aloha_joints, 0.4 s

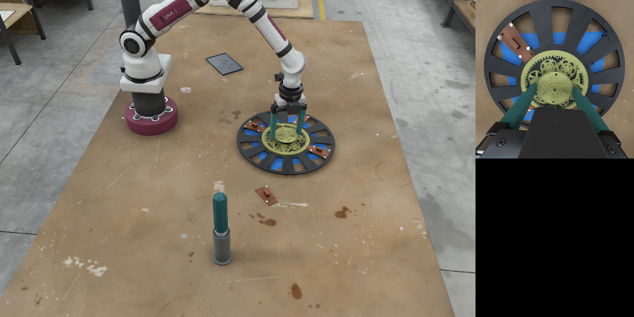R joints 8 48 91 -12 48 50, 445 -62 795, 0 0 -100, -94 -33 0, 74. Camera 385 -996 1563, -7 72 -69, 100 10 0
[0.141, 0.834, 1.589, -0.214, 0.834, 0.877, 0.92]

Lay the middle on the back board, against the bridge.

[0.133, 0.847, 1.582, -0.224, 0.825, 0.905, 0.80]
